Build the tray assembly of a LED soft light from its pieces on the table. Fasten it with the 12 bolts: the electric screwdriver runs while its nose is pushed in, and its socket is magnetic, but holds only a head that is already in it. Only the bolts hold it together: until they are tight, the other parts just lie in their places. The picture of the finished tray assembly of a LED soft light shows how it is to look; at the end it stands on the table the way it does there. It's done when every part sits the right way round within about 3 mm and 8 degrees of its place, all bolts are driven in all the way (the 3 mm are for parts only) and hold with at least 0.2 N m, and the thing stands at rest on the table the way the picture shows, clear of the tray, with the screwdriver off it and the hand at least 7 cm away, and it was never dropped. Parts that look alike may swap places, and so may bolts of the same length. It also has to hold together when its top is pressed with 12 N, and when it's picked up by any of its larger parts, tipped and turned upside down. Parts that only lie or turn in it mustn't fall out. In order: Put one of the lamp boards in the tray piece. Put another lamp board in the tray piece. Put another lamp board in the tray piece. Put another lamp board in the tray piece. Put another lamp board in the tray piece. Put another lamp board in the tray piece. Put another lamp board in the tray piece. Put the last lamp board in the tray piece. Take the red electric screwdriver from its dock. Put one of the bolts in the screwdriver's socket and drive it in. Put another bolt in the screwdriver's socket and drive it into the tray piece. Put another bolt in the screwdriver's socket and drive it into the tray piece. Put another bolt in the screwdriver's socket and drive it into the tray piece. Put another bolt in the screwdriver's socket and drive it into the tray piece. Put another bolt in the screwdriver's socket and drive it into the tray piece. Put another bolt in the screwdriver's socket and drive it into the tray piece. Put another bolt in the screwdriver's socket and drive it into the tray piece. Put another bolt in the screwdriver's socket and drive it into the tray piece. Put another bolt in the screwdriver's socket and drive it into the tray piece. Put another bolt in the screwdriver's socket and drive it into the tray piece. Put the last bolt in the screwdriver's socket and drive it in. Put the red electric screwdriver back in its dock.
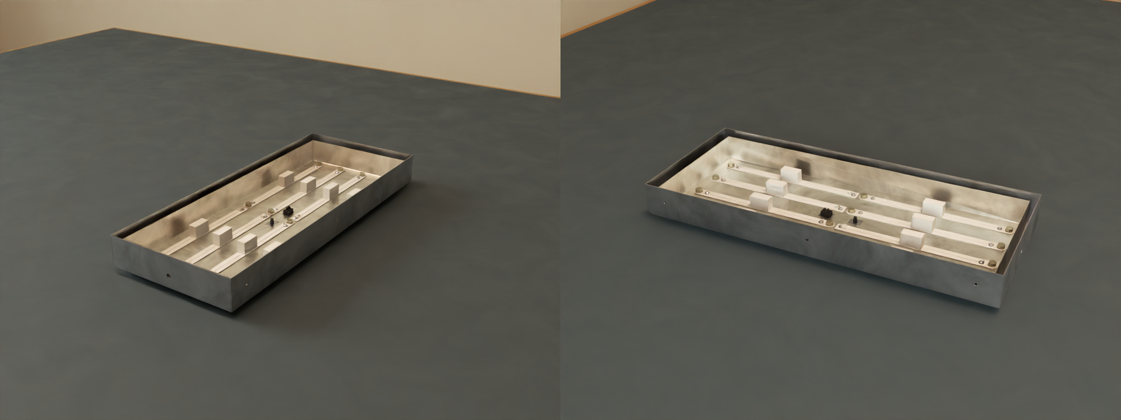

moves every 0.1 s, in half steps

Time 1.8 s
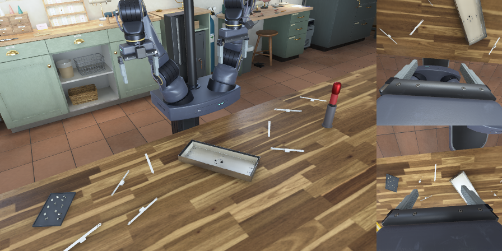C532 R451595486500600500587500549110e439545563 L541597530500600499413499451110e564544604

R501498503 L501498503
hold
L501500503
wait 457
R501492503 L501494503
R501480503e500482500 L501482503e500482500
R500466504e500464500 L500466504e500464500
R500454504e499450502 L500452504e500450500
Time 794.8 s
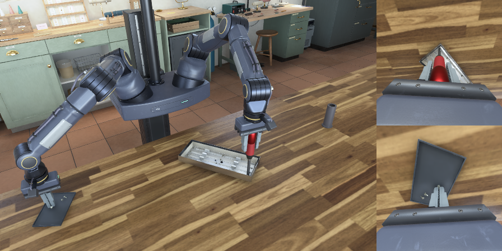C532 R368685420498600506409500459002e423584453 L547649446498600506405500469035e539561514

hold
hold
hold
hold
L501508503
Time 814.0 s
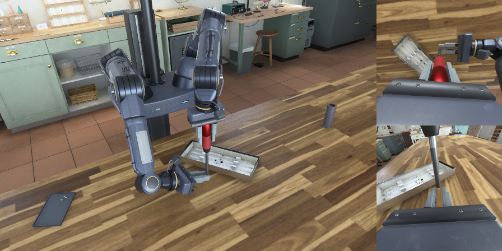C532 R508672438583532545548500412014e446592458 L508634438498600503405499468035e518555511

L503474503
L518470509
L546486519
R493496501499504502500 L575504528
R477496497498508506500 L593510531
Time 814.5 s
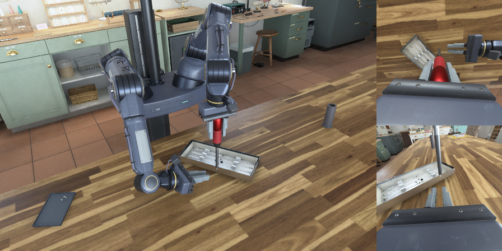C532 R507672438584533544546501411014e445591458 L520632442498600503405499468035e523552514

R455498495495516511500 L599510534
R426500491492526519500 L602510537
R405500489490534524500e471422508 L595508537
R391496488491538529500 L594508534
R385496490494540530500 L577514527
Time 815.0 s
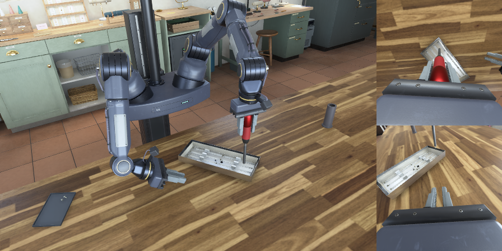C532 R484671434583552517519501402014e438573459 L546635450498600503405499468035e537550521

R385498490496540531500 L550526516
R385502490498540532500e477442519 L525536508
R387500491502542533500 L509536504
R388498493504542532500 L503530503
R386500493506542533500 L498518504
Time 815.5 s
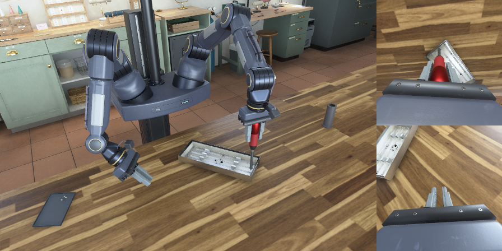C532 R453672432565575488480501402014e430557464 L551644452498600503405499468035e541553520

R385504492508542533500e500470517 L496508505
R387504491511542532500 L497504503
R383502491513544531500
R382500489516544530500e510494506 L499500502
R383500489519542527500
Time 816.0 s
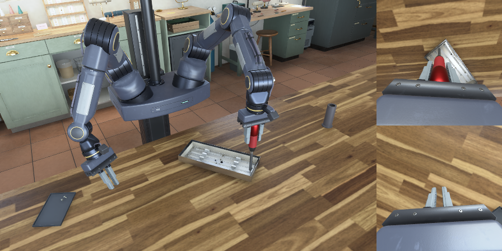C532 R422673428533592478442501418014e430551467 L550646452498600503405499468035e541554520

R385500490520542525500
R383500489522544526500e527532487
R390502490525542523500
R390502490526542521500
R389502492527544519500
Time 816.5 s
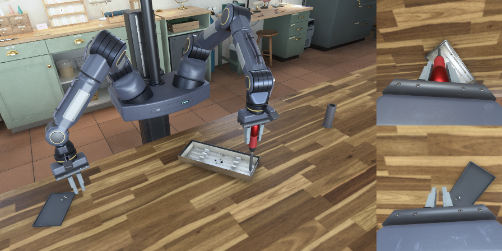C532 R392673425506599492415501447014e434560463 L550646452498600503405499468035e541554520

R395504494526542517500e493576465
R419514497521532511500
R446522500514520508500
R473530502507510505500
R493526501
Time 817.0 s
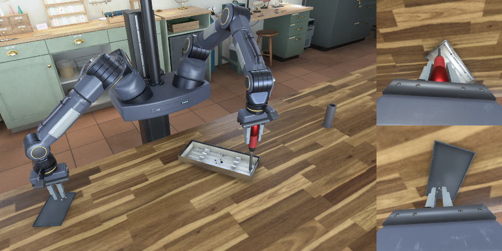C532 R376679424498600507406501467014e430575456 L550646452498600503405499468035e541554520

hold
R499500502
R501498503
hold
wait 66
R501502503
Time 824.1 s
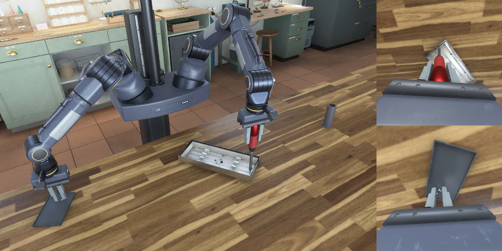C532 R376680423498600506406500467014e430577456 L550646452498600503405499468035e541554520

R500510504
R498516504500498500500 L501498503
R498518504 L500500504
R499514502 L500502504
R501510503 L501502503
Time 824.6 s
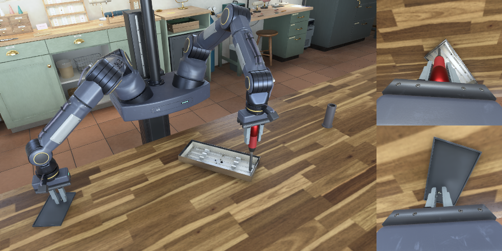C532 R375684424498600506406500466014e429579455 L550646452498600503405499468035e541554520

R502504501 L501502503
L498502504
L498502504
hold
hold
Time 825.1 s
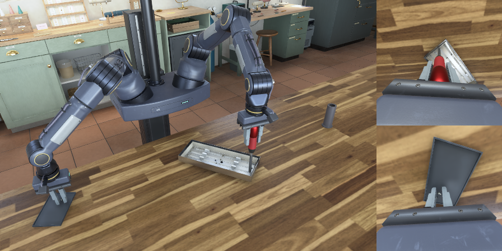C532 R376685424498600506406500466014e429580455 L550648452498600503405499468035e541555520

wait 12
R501500503
R501500503498500499486
hold
L499500502
hold
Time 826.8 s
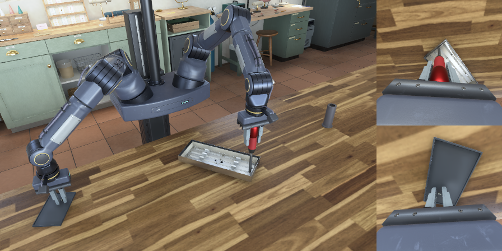C532 R376685424498600505406500466012e429579455 L550648452498600503405499468035e541555520

L502502501
hold
hold
hold
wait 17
R503492503 L501504503
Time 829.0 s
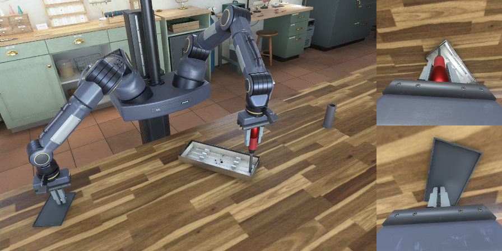C532 R376685424498600505406500466006e429579455 L550648452498600503405499468035e541555519

R503482503 L502508501
R493478495 L502510501
R485484483e493512495 L501512503
R485498483 L501512503498500499500
R493512491
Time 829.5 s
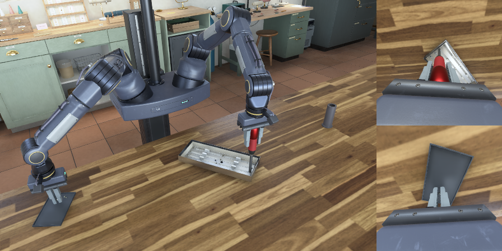C532 R374682421498600506406500466006e428580455 L550649452498600504405499468035e541556519

R499514497 L502508501
R502510501500500500514
R502504501500500500504
hold
L501508503
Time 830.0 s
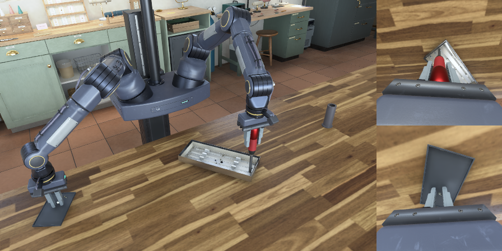C532 R373685420498600506406501466020e427582454 L550649452498600504405499468035e541556519

hold
hold
hold
hold
hold
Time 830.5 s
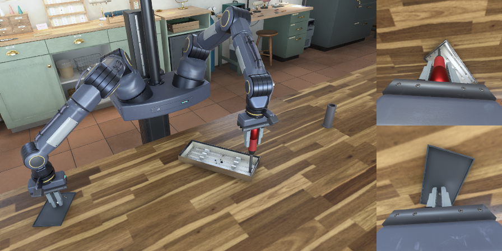C532 R373685420498600506406500466010e427582454 L550649452498600504405499468035e541556519

L502508501
hold
hold
hold
R498492504
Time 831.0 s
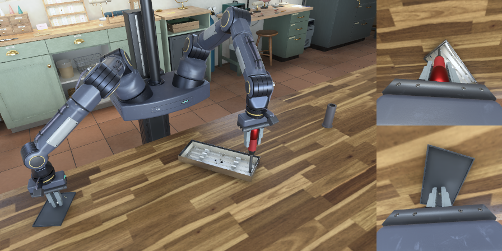C532 R373685420498600506406500466010e427582454 L550650452498600504405499468035e541556519

R498482506500500500503
R497480512
R495486517 L502506501
R492490520
R492494519500500500495
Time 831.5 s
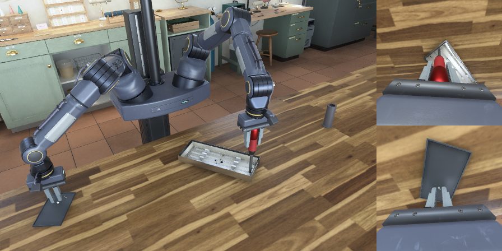C532 R372681423499600506406501466013e427578455 L550650452498600504405499468035e541556519

R497496514 L502508501
R499498508
R500498504499500502504
R501498503
hold
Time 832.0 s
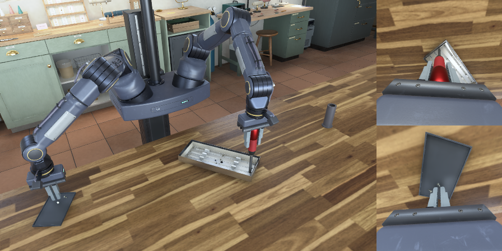C532 R371681425498600506406500466006e427578455 L550650452498600504406499467035e541556518

L501506503
hold
hold
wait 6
L502508501
hold
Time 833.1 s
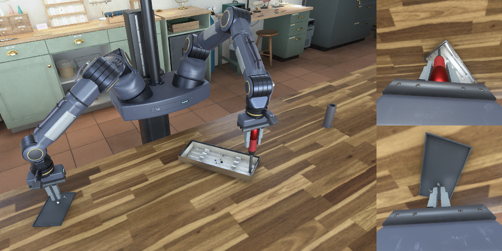C532 R371681425498600506406500466007e427578455 L550650452498600504405499468035e541556519

hold
L501508503
L501504503
L498496504
L498494504
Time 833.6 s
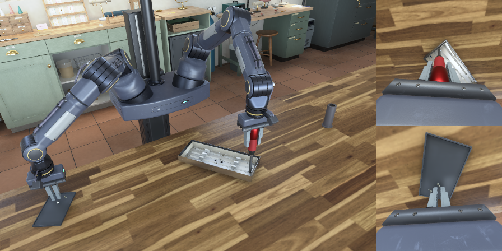C532 R371681425498600506406500466007e427578455 L550649452498600503405500468035e541556519

hold
L501500503
hold
hold
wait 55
R501498503500498500500
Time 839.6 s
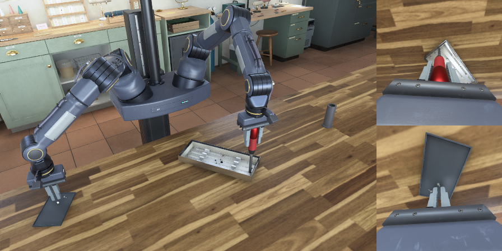C532 R371681425498600506406500466007e427577455 L550649452498600503405500468035e541555519

R499498502500488500500
R497498501500474500500
R496496500500460500500
R496496498500450500500
R497496501500458500500
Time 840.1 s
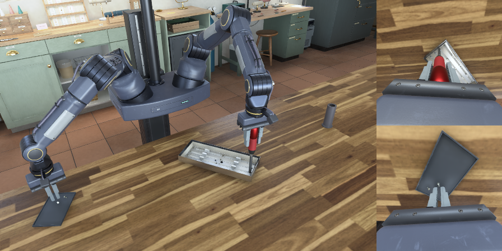C532 R370681425496600505422500438007e425576455 L550649452498600503405500468035e541555519

R499498502500470500500e497498501
R499498502500484500500
hold
hold
hold
R501506503
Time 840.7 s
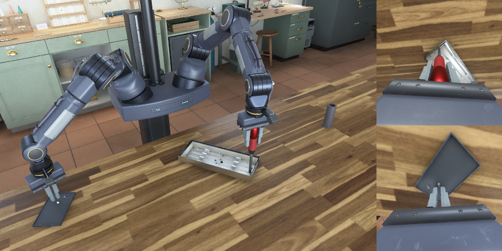C532 R370681425496600505428500430007e425575456 L550649452498600503405500468035e541555519

R501516503
R499516502
R499512502
R501508503
R503506503
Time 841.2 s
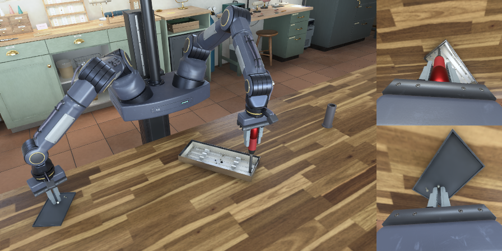C532 R370685425496600505428500430007e424578455 L550649452498600503405500468035e541555519

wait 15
R504500502500500500493
hold
hold
hold
R501500503
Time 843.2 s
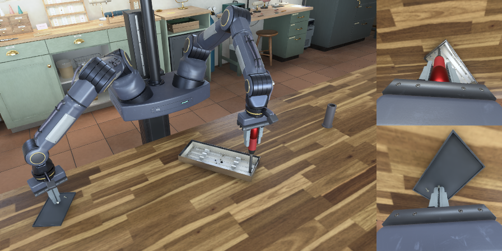C532 R370685425496600505428500430002e424578455 L550649452498600503405499468035e541555519

hold
hold
hold
hold
hold
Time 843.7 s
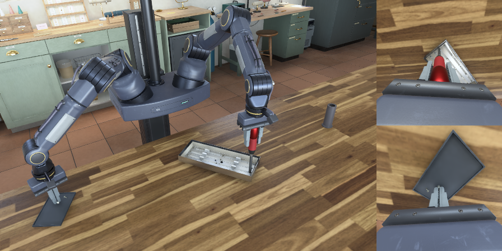C532 R370685425496600505428500430002e424577455 L550649452498600503405499468035e541555519

hold
hold
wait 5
R503492503
R505474504498500499500
R524460503496494494500
